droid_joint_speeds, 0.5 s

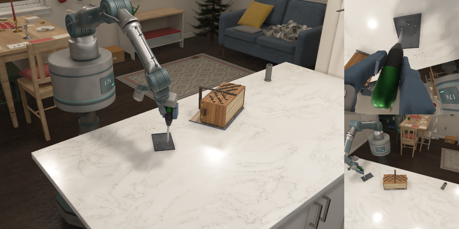R joints 32 65 67 23 71 -138, 594 -246 927, -10 49 -86, -99 -8 7, 36. Torso joints 305. Base. Camera 1124 -1556 1674, -31 83 -47, 94 35 -1

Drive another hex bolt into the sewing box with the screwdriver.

[0.10, -0.01, 0.06, 0.31, -0.14, 0.85, 1.00, 0.000, 0.000, 0.000, 0.000]
